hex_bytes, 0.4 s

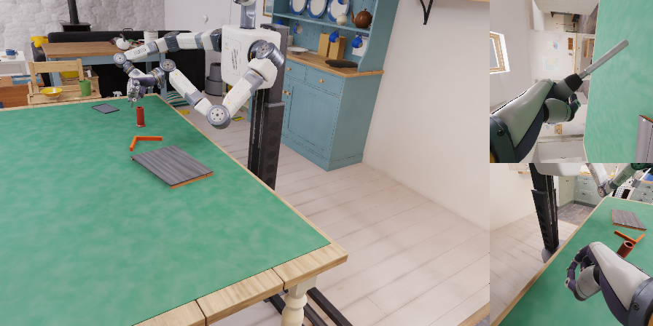R -512 603 2025, 43 84 33, 66 -4 -75, 0, tips 19 42 106, 19 54 107, 6 45 63, -10 43 56, -22 42 51. L -447 492 1441, -11 63 -77, 97 23 6, 0, tips 35 -65 103, 20 -39 66, 6 -38 66, -10 -34 61, -22 -33 58. Base. Camera 733, 3 46 89, 100 -6 0

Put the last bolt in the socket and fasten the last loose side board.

61AB665FE67F9F5A82FEA800800800800800800800800800800800800800800800800800800800800800FFF800800800800800800800800800800800800800800800800800800
